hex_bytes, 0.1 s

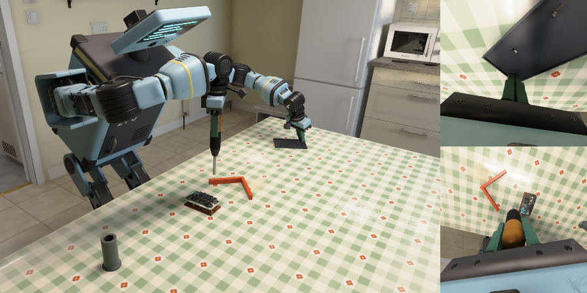R -3 420 1047, 0 100 0, -10 0 -99, 34. L 400 645 1534, 31 93 21, -56 0 83, 2. Base. Camera 1429, 1 41 91, 100 -3 0

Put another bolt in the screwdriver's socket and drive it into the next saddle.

800800800800800800FFF81F7E974B800800800FFF800800800
